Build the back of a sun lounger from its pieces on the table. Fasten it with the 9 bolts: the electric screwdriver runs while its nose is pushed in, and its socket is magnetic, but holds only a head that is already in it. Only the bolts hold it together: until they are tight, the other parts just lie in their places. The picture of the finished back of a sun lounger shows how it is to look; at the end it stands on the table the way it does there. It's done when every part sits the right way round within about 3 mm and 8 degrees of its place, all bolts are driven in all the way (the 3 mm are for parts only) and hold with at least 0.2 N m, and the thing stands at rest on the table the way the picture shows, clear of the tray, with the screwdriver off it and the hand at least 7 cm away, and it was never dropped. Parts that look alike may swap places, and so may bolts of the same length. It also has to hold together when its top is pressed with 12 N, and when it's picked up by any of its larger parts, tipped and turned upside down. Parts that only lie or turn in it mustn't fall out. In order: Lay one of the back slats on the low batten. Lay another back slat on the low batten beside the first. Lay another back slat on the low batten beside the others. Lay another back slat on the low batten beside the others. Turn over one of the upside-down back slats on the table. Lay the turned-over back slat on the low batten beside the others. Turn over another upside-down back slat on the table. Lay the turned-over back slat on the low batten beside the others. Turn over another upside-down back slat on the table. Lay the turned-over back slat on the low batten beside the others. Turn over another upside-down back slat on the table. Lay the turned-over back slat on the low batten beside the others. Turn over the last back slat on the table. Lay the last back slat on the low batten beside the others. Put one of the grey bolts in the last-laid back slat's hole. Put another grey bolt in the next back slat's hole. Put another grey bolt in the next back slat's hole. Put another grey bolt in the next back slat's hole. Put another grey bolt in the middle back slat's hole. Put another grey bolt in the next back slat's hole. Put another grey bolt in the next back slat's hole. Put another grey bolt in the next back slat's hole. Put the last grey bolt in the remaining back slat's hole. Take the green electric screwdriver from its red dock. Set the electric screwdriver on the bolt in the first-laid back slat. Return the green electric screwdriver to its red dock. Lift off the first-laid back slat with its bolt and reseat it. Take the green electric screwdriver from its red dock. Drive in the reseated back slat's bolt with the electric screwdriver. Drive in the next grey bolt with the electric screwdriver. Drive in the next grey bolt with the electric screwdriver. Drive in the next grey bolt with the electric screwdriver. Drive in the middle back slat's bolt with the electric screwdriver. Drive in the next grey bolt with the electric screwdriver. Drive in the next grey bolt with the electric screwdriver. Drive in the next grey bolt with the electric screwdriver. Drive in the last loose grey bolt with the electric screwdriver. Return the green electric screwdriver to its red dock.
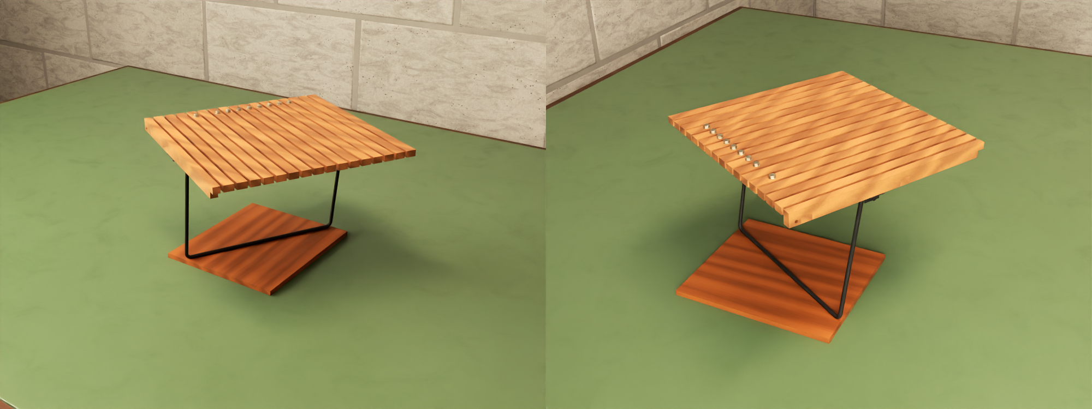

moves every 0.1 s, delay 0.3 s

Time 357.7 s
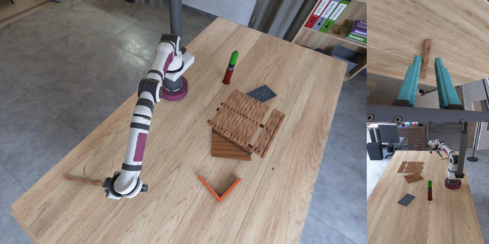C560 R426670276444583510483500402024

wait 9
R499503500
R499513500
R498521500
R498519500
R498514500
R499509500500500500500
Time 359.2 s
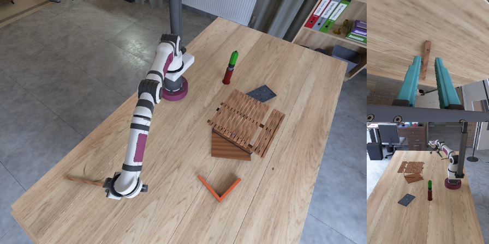C560 R426673276444582510483501402024

R500505500
R500503500
R500502500
hold
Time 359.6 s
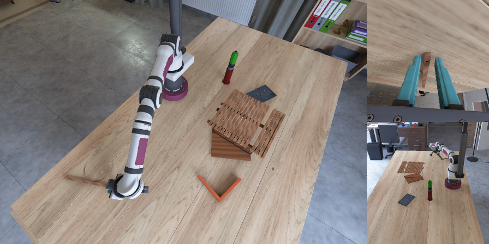C560 R425679276444582510482501402024

hold
R500500500500500500484
hold
hold
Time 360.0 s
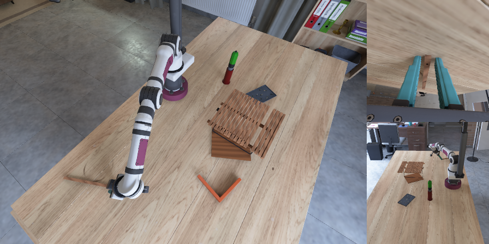C560 R425680276444582510483501402024

hold
hold
hold
hold
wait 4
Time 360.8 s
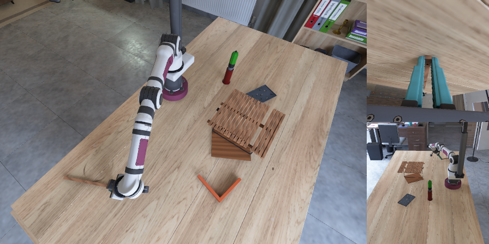C560 R425680276444582510483501402011

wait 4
R500498500
R500487501
R500474505501501499500
R504467516504502494500
R509464529507503490500
R512465537508504487500
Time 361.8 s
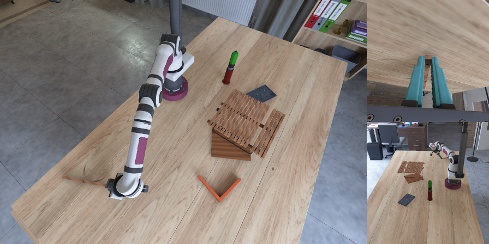C560 R425676276444582510482501402010

R515467538507505484500
R517465519500506480500
R516462494492506478500
R511463473486503480500
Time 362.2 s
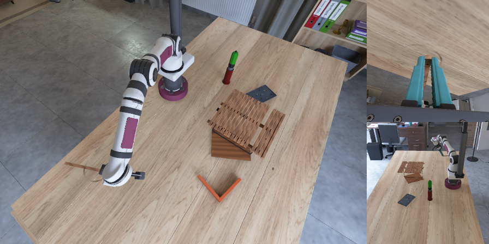C560 R429661289459589519480512403010

R507465462483500483500
R510462465481498480500
R517457474481496475500
R525457489484493471500
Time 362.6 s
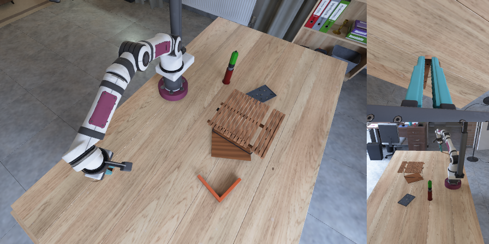C560 R435645284487599507477504403010

R533461503487491467500
R537470516490492464500
R537480524494494463500
R534494524497496462500
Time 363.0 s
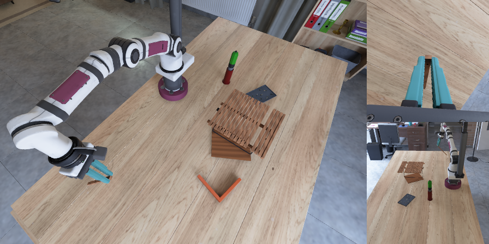C560 R442630276520597485482489402010

R529506521499499461500
R522513518500503462500
R515516515501506465500
R505515511501506474500
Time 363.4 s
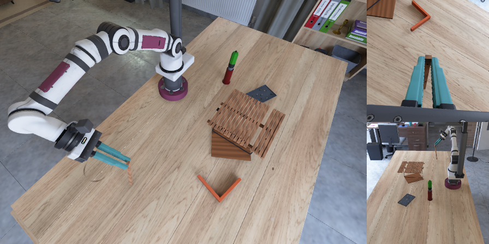C560 R459622285573566479483488402010

R497513507501504485500
R493513505501502493500
R490513504
R486512505501500503500
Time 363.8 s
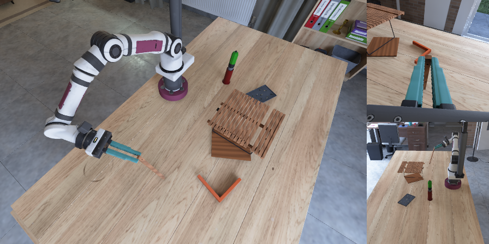C560 R464628291592529473472499404010

R483513506502500507500
R480515507504500512500
R476518509505499516500
R473519510506499520500
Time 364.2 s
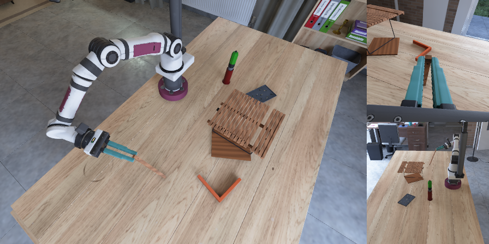C560 R459633293592528472470500404011

R470520509508500525500
R468522509510500530500
R467525510511500535500
R469527508512500537500
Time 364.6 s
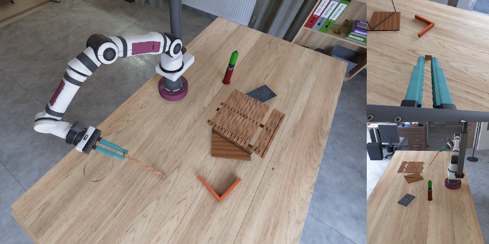C560 R448640297582551475471500404011

R472529507512500538500
R476531506511500538500
R479531505511500536500
R483531504510500533500
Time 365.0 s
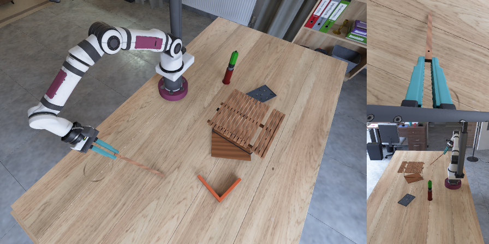C560 R434651301547587487471502404011

R487531503508500530500
R491526502506499523500
R494521501504499516500
R496519500503500511500
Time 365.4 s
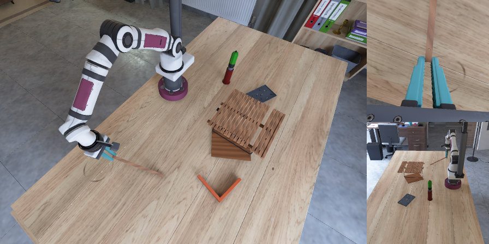C560 R426666303499600502470502405011

R498516499502500508500
R499515500501500506500
R500514500500500504500
R500510500500500503500
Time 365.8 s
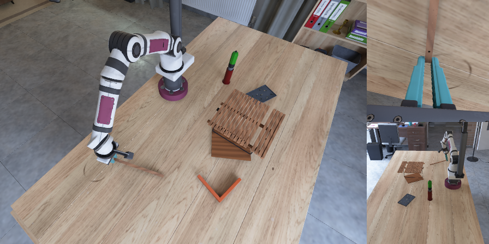C560 R424675304477597509470502405011

R500506500
R499503500
R499501501501499500512
hold
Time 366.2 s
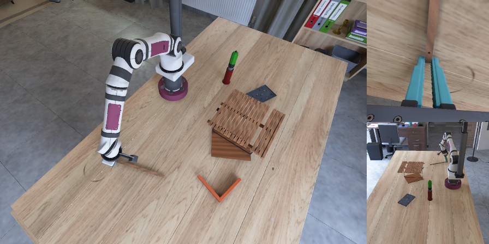C560 R423680304472595509470500405010

R500500500500500501500
hold
hold
hold
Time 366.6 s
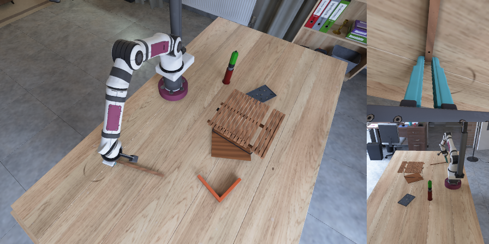C560 R423681304471595510470501404020

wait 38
R502494500
R504484500500500499505
R510476503500500496500
R517473507499501492500
R522475500497501487497
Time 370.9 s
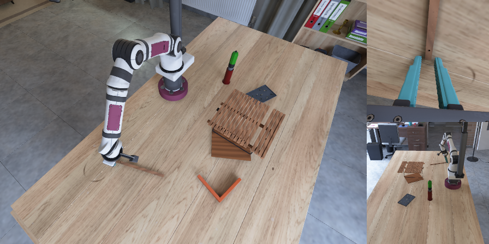C560 R424680304471595510470501405022

R526479488495501482500
R524484484495500483500
R517488487495499488500
R509493492497500493500
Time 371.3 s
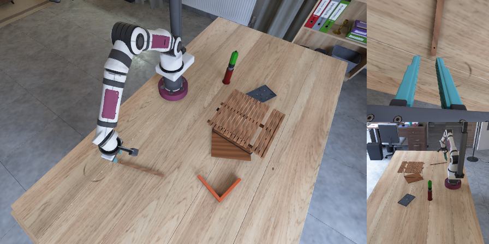C560 R430669305482598507470501405027

R503497497499500497500
hold
hold
hold
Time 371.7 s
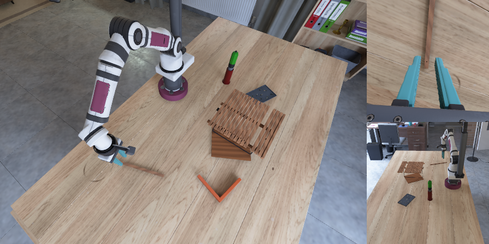C560 R438663300499600501471500404025

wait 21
R501507500
R502520500
R502528500
R501530499
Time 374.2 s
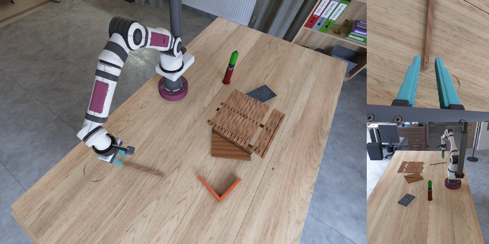C560 R438663299501600500471501404025

R501527499
R501520500499499500500
R501512500
R500507500500500500500
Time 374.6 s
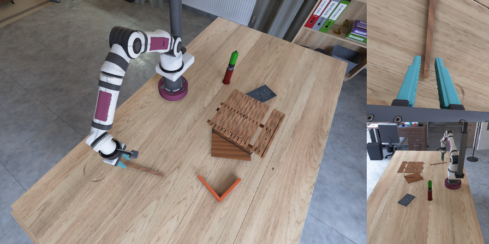C560 R439674299501600501470501404025

R500504500
R500502500
hold
hold
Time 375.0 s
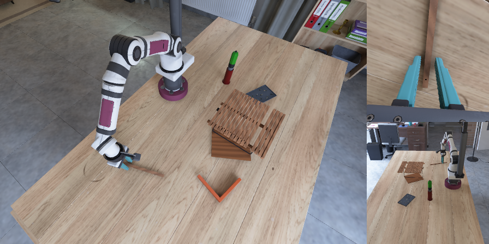C560 R439680299501600501471501404025

R500500500500500500482
hold
hold
hold
hold
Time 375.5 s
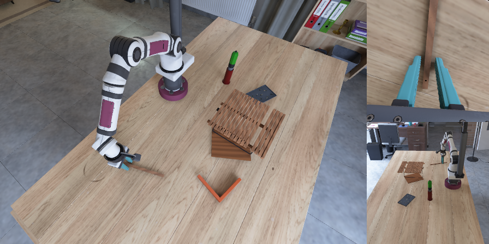C560 R439681299501600501471501404025

hold
hold
hold
R500500500500500500504
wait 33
R501499500
R502490499500499500500
R504478496500498500500
R516472490499495500500
R529471484498491501500
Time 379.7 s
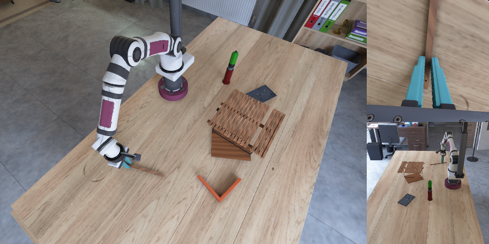C560 R439681299501600501471501404010

R537471482498489502500
R541471482498488501500
R543472483498488500500
R544473484498488500500
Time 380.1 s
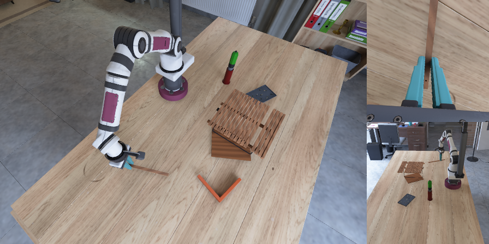C560 R446670295499600499479499402010

R545473487497488500500
R544473490497489500500
R544473493497489501500
R545473496497488500500
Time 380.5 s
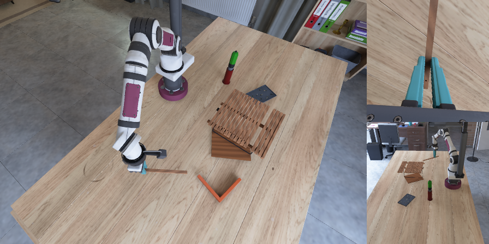C560 R465657287498600495497495400010

R545473498498488500500
R544472500498489500500
R544471502497489500500
R544471505497489500500
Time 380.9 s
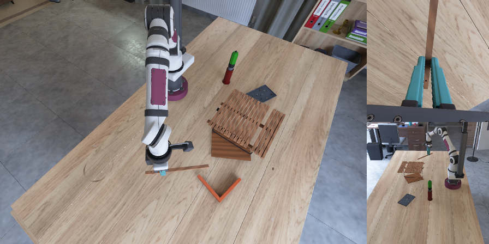C560 R484645284497599490515491402010

R544473508498489499500
R544474510498488499500
R546476513498488500500
R548479516499488500500
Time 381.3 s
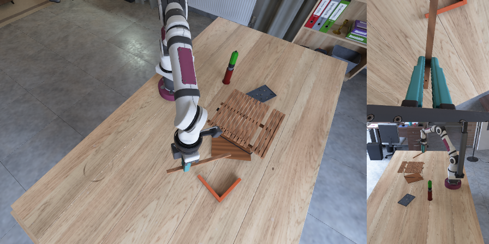C560 R501634285498599486529487405010

R549486518500488500500
R549492519501487500500
R548501520503487501500
R547508521504487502500
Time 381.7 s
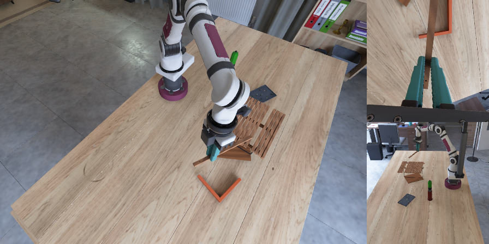C560 R521623290500598482546484412010

R545514522505488502500
R543518523505488503500
R541520524505488503500
R538521526505489503500
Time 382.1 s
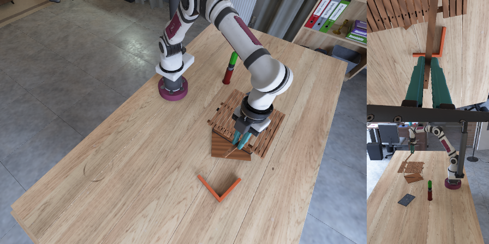C560 R545621300500599485564488424010

R529521521504492503500
R520520514503494502500
R511514507
R504507502
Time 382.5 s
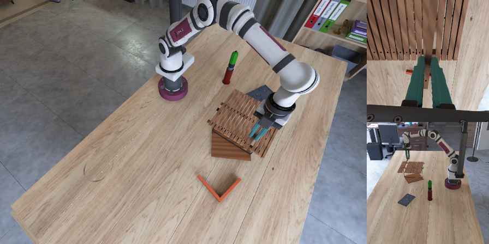C560 R563629310497600492577498436010

hold
R500501500
hold
hold
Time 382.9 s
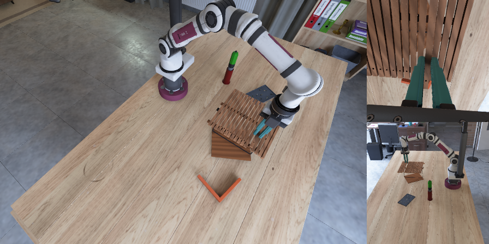C560 R569635314495600495580501440010

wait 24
R500502500
R500504501
R500505501
R500505500
R500504500
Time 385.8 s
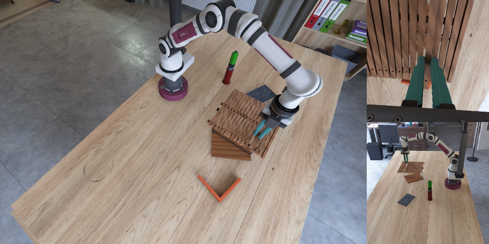C560 R569636314495600495580501440010

R500503501
R500502501
R501502500
hold
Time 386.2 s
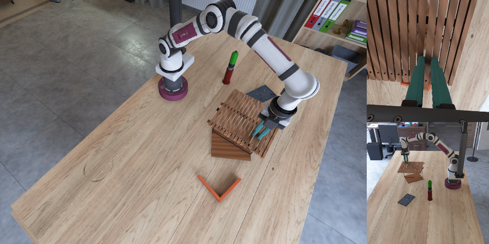C560 R569638314495600495580501440010

R500501500
hold
hold
hold
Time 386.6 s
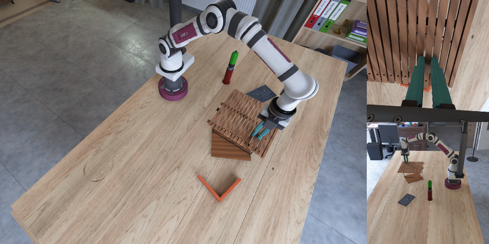C560 R569639315495600495580501440010

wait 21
R500500500500500500514
R500500500500500500507
hold
hold
hold
hold
hold
